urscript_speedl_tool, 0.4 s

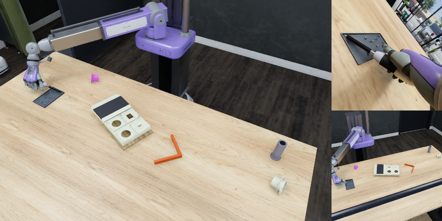R -735 1015 1182, -1 100 0, -9 0 -100, 0, tips 66 95 79, 21 42 85, 5 34 80, -11 32 75, -27 36 71. Base. Camera 1021, 1 71 71, 100 -1 0

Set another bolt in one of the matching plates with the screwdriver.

speedl(in_tool([-0.027, 0.024, -0.074, 0.05, -0.31, -0.15]), a=5)
rq_move(255)
set_thumb([0.000, 0.000, 0.000])
set_index([0.000, 0.000, 0.000])
set_middle([0.000, 0.000, 0.000])
set_ring([0.000, 0.000, 0.000])
set_little([0.000, 0.000, 0.000])
set_base([0.000, 0.000, 0.000])
